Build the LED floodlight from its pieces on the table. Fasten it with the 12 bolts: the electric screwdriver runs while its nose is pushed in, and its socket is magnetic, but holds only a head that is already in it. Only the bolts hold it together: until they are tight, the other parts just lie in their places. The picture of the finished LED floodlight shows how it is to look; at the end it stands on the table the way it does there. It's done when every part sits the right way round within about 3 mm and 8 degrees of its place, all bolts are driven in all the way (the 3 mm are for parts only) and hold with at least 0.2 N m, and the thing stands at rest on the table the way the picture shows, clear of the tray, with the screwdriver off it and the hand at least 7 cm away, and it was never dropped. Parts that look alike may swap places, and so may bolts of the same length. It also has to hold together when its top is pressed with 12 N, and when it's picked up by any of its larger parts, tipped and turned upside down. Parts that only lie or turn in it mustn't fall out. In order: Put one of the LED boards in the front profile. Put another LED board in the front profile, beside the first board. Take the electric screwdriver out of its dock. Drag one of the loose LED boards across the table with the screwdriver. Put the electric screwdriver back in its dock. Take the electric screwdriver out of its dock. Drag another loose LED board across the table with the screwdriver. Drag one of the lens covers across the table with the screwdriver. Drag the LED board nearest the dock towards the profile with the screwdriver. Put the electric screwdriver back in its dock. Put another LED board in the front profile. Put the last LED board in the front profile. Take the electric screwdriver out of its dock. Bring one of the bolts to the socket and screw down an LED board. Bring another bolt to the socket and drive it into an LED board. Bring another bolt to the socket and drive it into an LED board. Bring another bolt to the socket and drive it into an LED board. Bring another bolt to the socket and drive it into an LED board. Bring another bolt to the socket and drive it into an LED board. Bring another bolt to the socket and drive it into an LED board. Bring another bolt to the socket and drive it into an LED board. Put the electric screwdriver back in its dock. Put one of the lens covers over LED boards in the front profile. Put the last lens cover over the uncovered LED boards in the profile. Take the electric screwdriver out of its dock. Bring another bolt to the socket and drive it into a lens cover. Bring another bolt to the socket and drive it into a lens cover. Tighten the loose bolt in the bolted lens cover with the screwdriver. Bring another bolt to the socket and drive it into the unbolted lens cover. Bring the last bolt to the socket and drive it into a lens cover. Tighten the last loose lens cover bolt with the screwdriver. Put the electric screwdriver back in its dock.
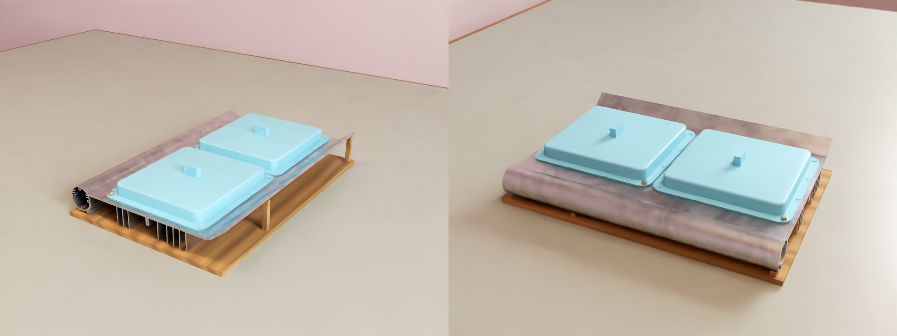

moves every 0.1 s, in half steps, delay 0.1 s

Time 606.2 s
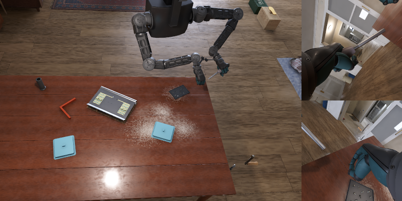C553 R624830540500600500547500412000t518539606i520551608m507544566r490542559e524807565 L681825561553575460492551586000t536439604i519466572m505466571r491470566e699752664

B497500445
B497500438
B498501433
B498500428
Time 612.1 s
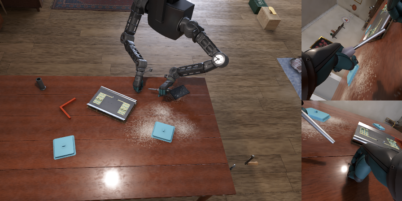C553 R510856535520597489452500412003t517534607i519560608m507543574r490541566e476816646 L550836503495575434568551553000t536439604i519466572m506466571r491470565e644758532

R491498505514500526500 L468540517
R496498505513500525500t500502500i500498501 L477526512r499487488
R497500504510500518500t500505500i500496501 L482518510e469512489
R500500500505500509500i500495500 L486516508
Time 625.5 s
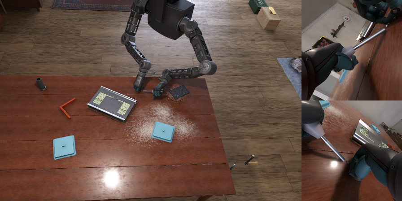C553 R508856536500600500452500412000t517541606i520550607m507545565r490543558e479813640 L542849510498573431564553555000t536439604i520466572m506466571r491470566e625771525

R504502498m500500498
R502504499t504521485 L496502502i502490485
hold
hold
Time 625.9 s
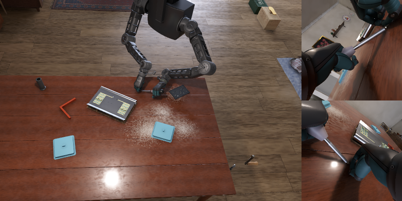C553 R508856535500600500452500412000t517541606i520550607m507545563r490543556e479813639 L541849510498573432564553555000t536439604i520466572m506466571r491470566e624772525

hold
hold
hold
Li501490485
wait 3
L498502501m500489484
L496502502
L495502503
L495502503
L495502503
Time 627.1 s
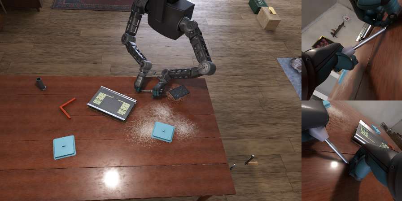C553 R509856535500600500452500412000t517541606i520550607m507545563r490543556e479813639 L540849511498573432564553555000t536439604i519465572m505466571r491470565e623772525

hold
L495500503
L495500503i502490485
L495500503
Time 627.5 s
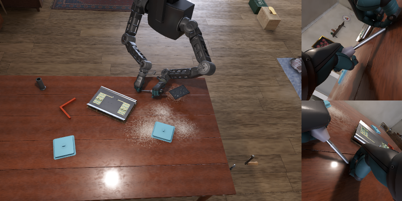C553 R509856535500600500452500412000t517541606i520550607m507545563r490543556e479813639 L540849511498573432564553555000t536439604i519465572m505466571r491470565e623772525

L495498503
hold
L495496503
L497498504
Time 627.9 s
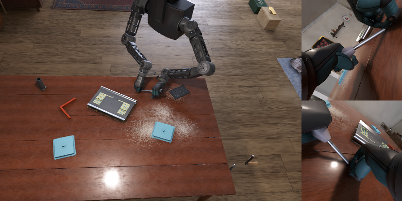C553 R509856535500600500452500412000t517541606i520550607m507545563r490543556e479813639 L539849511498573432564553555000t536439604i519466572m505466571r491470565e623772525

L499502503
L501504502
L504504503
hold
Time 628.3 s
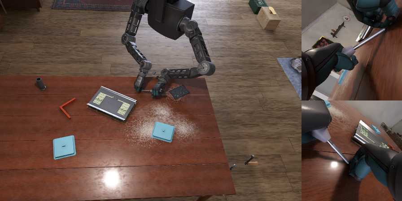C553 R508856535500600500452500412000t517541606i520550607m507545563r490543556e479813639 L540849511498573431564553555000t536439604i519465572m505466571r491470565e623772525

L499502503
hold
L496502502
L495500503
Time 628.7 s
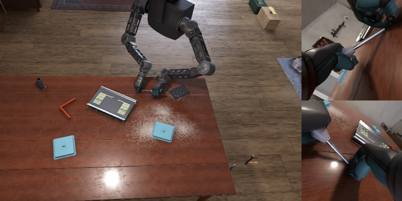C553 R508856535500600500452500412000t517541606i520550607m507545563r490543556e479813639 L540850511498573432564554555000t536439604i520465572m505466571r491470565e623773525

L496496505m501489485
L496494505
L495494503
L494498501
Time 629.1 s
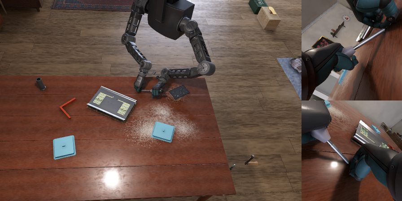C553 R508856535500600500452499412000t517541606i520550607m507545563r490543556e479813639 L540849511499573431564553555000t536439604i519465572m506466571r491470565e623772525

L497500499
L500502500
L502504499
Lm500489485
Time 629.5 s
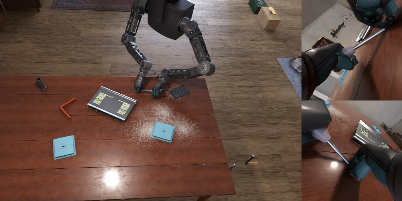C553 R508856535500600500452499412000t517541606i520550607m507545563r490543556e479813639 L540849511498573431564553555000t536439604i520465572m506466571r491470565e623772525

L499502498
L497500499r498487489
L496500502
L495500503
L495498503
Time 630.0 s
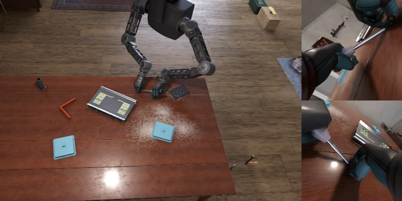C553 R508856535500600500452500412000t517541606i520550607m507545563r490543556e479813639 L540849511498573432564553555000t536439604i519465572m505466571r491470566e623773525

L495496503
L495494503r499487488
L496494502
L503492501
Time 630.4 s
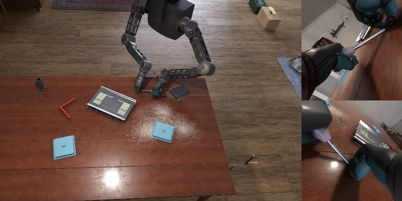C553 R508856535500600500452499412000t517541606i520550607m507545563r490543556e479813639 L539849511498573431565553555000t536439604i519466572m505466571r491470565e623772525

L508490498
L513488495
L519486492e516482500
L522484490
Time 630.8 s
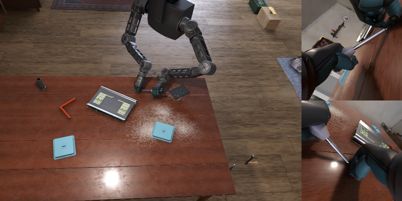C553 R508856535500600500452500412000t517541606i520550607m507545563r490543556e479813639 L541847511499573431565553555000t536439604i519466572m505466571r491470565e626770525

L518486490
hold
hold
hold
